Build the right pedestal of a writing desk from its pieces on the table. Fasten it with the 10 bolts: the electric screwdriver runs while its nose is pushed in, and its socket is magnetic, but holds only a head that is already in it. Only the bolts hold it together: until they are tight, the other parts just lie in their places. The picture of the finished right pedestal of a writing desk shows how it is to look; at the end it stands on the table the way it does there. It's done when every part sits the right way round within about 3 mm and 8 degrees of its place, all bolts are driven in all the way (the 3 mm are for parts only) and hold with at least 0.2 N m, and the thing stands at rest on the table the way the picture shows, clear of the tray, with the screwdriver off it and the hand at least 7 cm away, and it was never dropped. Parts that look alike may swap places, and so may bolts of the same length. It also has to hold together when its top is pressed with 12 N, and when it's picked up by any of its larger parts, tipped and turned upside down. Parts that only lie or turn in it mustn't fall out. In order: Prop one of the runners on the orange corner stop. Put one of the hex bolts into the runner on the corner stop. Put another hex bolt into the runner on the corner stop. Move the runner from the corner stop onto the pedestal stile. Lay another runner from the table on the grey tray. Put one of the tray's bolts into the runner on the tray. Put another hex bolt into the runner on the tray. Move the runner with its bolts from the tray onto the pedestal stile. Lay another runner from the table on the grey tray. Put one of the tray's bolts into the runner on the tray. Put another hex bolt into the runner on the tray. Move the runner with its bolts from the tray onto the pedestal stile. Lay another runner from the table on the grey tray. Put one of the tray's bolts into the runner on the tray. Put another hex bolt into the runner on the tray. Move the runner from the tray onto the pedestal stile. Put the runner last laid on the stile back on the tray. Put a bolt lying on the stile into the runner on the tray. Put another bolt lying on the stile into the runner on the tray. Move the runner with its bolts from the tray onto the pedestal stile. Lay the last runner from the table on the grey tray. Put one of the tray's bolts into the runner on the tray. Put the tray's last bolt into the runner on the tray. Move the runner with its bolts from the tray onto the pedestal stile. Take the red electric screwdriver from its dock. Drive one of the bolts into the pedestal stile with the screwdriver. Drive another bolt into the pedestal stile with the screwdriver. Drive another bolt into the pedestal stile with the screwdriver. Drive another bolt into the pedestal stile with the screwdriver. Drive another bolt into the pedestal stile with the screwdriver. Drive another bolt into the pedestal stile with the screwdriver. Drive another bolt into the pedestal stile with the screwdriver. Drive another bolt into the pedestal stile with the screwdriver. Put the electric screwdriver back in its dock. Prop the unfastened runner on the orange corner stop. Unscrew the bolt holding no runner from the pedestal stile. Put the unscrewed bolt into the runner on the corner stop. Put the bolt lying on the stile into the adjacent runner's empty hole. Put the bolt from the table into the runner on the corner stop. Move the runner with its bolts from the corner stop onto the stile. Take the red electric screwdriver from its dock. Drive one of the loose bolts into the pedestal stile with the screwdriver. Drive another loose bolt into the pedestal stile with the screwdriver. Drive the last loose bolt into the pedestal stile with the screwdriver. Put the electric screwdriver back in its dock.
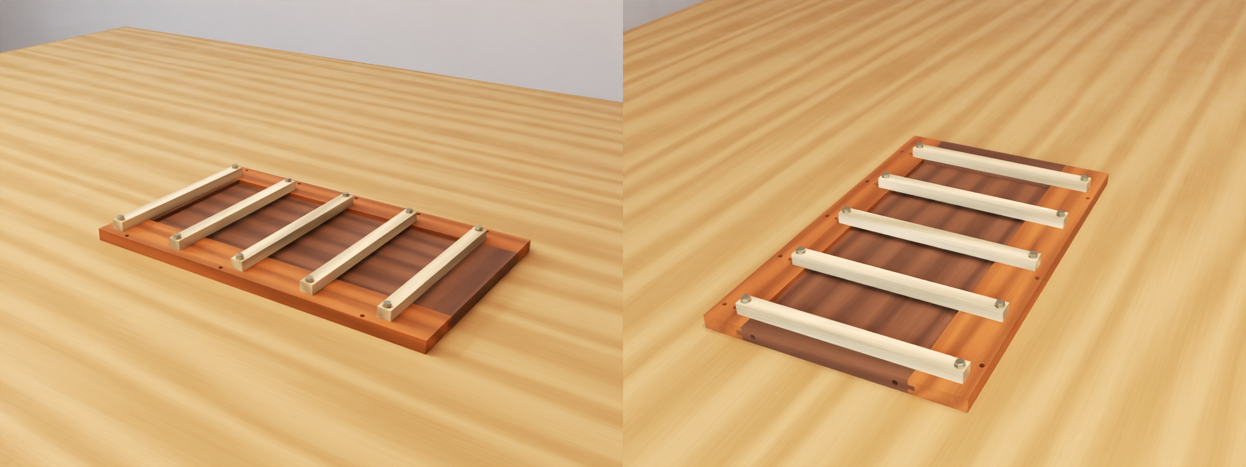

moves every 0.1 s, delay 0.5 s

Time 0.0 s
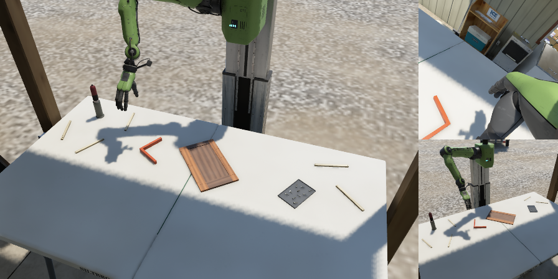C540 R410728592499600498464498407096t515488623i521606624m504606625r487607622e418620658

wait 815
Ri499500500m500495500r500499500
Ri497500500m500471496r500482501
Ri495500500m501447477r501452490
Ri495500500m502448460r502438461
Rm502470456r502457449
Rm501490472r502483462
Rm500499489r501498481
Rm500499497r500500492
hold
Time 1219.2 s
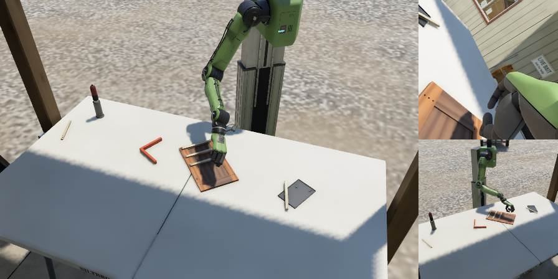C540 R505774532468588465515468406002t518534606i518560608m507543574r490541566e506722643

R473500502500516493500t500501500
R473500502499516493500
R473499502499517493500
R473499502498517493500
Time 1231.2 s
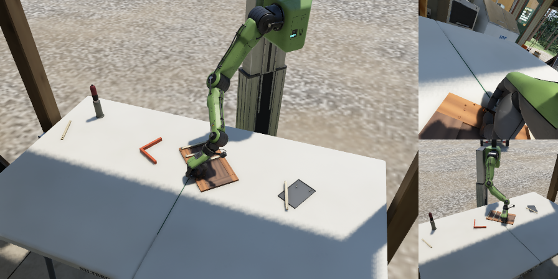C540 R485794531494598483404490475002t518535606i518559608m507543574r490541566e513716613

hold
hold
Rt500504501i501495500
Ri501494500
Rt500504500
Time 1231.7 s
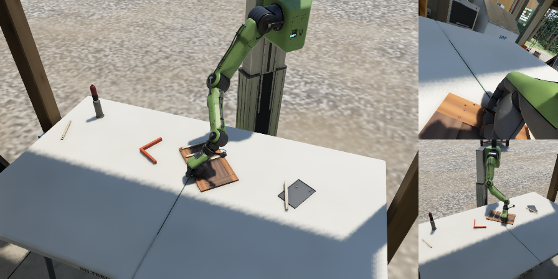C540 R485794531494598483404490475002t518534606i518559608m507543574r490541566e513716613

Ri500496499
Ri500497499
Rt500503500
R500500500t500500499
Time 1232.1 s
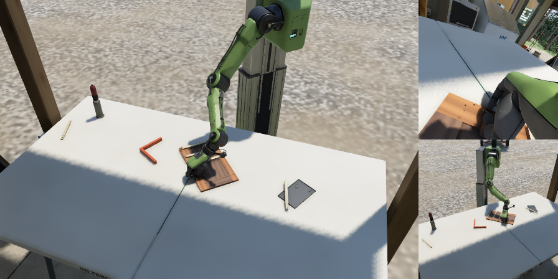C540 R485794531494598483404490475000t518536606i519557608m507543574r490541566e513716613

Rt500500499i500498499m500500497r500500498
Rt500501499i501497498r500500497
Rm500500497
Rm500500497r500500497
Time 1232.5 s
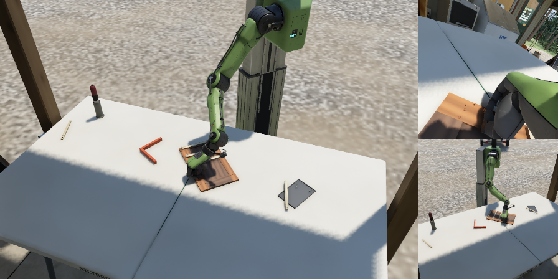C540 R485794531494598483404490475000t518539606i519552608m507543574r490541566e513716613

R500497500i500498499r500501498
R500492500500500501500m500500498
R500488500500500502500
R501487500499500502500
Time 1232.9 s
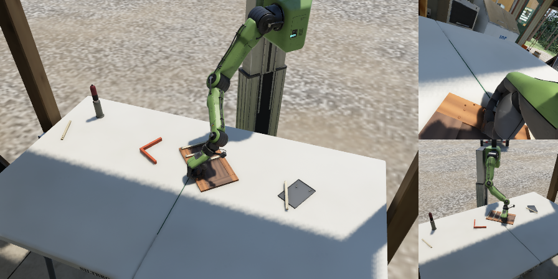C540 R485794531494598483404490475000t518539606i519551607m507543572r490541563e513716613

R501490501
R500496500500500501500
hold
Rt500502499
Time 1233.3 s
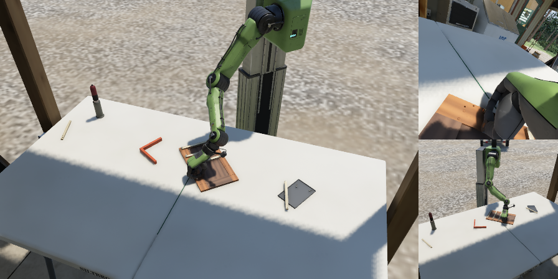C540 R485792531492598483404488475000t517539606i519551608m507543569r490541561e512715614

hold
hold
hold
hold
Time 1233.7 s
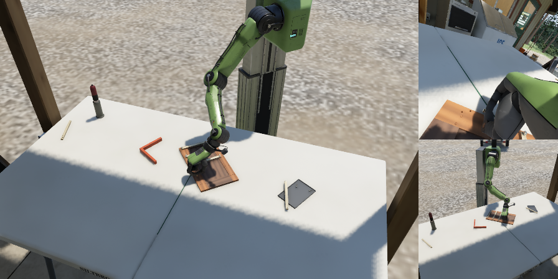C540 R485789531491598483404486475000t517539606i519551608m507543569r490541561e510714614

hold
hold
hold
hold
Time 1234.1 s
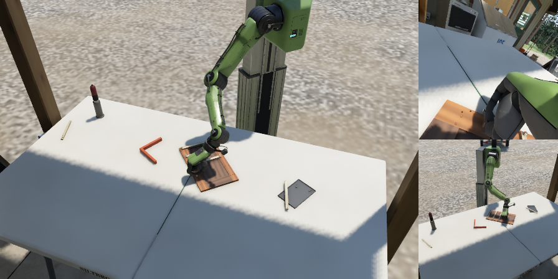C540 R485789531491598483404486475000t517539606i519551608m507543569r490541561e510714614

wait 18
Rt501502499
hold
hold
hold
hold
hold
Rt500502499
hold
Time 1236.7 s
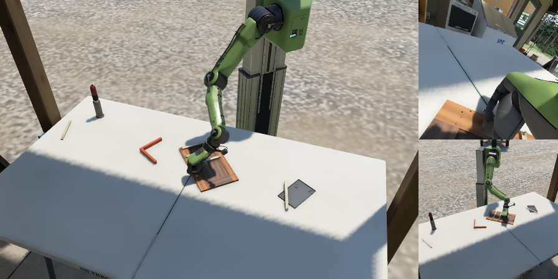C540 R485789531491598483404486475000t518539606i519551607m507543569r490541561e510714614

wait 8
R501497500
R501490500e500491500
R500482500e500482500
R500477501e501476500
R500477501e500476500
R499481501e501480500
R499489500
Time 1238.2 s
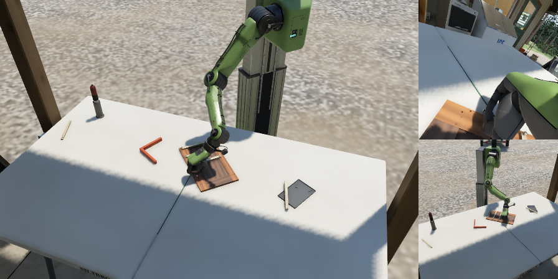C540 R486789531490598482404486475000t518539606i519551607m507543569r490541561e510714614

hold
hold
hold
hold
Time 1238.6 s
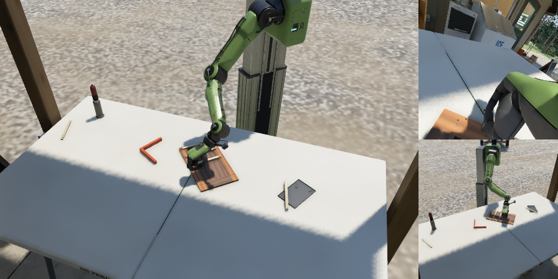C540 R486780531490598482404486475000t518539606i519551607m507543569r490541561e510705614

hold
hold
hold
hold
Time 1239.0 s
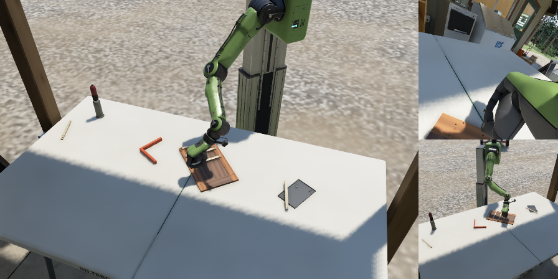C540 R485777531490598482404486475000t518539606i519551607m507543569r490541561e510702614

R503500501500501499500
R507500504500504499500
R512499506500508498500
R516499508499512497500
R520500510499514497500
R522500511500516497500
R522500511500517497500
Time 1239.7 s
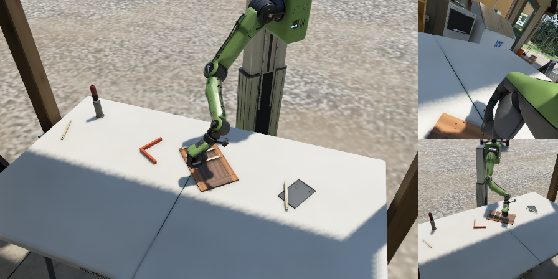C540 R487777532490598483404487477000t518539606i519551607m507543569r490541561e510703615

R522501511501518497500
R521500511501518497500
R522500511501518498500
R522499510501517498500
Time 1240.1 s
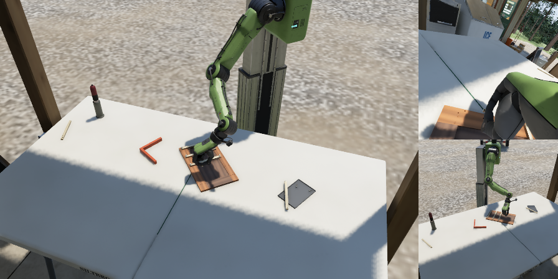C540 R495777536491598483400491498000t518539606i519551607m507543569r490541561e514706615

R522499510502517498500
R523500510502518499500
R523500510502518499500
R524500510503518500500
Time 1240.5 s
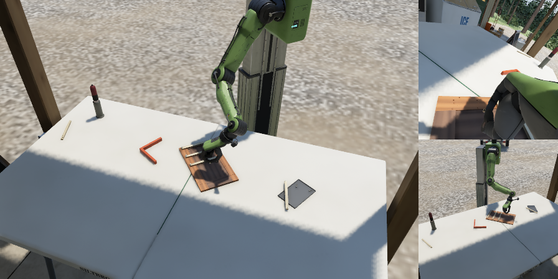C540 R504777541490599486403494525000t518539606i519551607m507543569r490541561e521709612

R525500510503518500500
R527502512502517501500
R530506514500515501500
R532510515500515501500
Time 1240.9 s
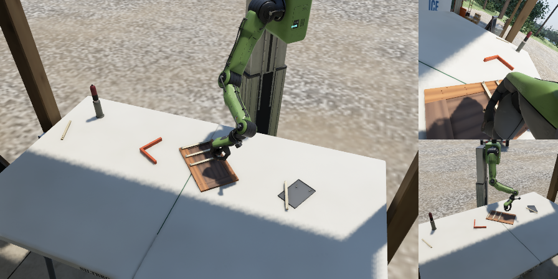C540 R514777546489599491413494549000t518539606i519551607m507543569r490541561e529712609

R532516515500515501500
R529522513500512500500
R521527509499507498500
R512527505497502497500
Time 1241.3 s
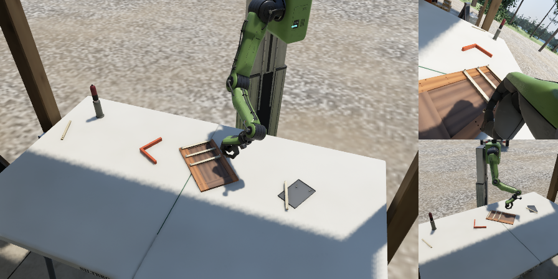C540 R526778552486599497428492569000t518539606i519551607m507543569r490541561e538714606

R505524502495499497500
R501517501496498497500
R500508500
hold
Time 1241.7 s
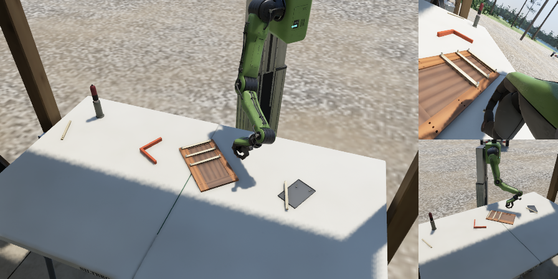C540 R538787558485599499441493581000t518539606i519551607m507543569r490541561e548717605

hold
hold
hold
R500501500i500499500
